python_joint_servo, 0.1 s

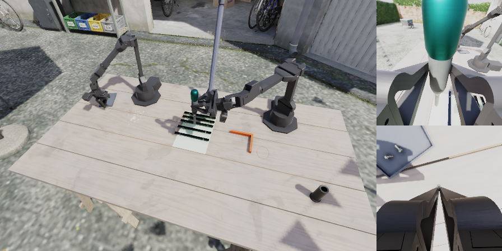R joints -49 -2 130 13 51 -47, 280 -671 807, 16 8 -98, 16 98 10, 2. L joints 39 13 82 74 44 98, 412 4 1089, 12 -96 -25, -99 -12 0, 29. Camera 1066 196 1683, -64 -22 -73, -29 96 -3
right.servo_j([-0.858, -0.037, 2.262, 0.222, 0.883, -0.828])
right.gripper.move(0.002)
left.servo_j([0.689, 0.228, 1.430, 1.294, 0.764, 1.716])
left.gripper.move(0.029)

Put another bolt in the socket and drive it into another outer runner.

right.servo_j([-0.762, -0.009, 2.232, 0.328, 0.870, -0.722])
right.gripper.move(0.000)
left.gripper.move(0.019)
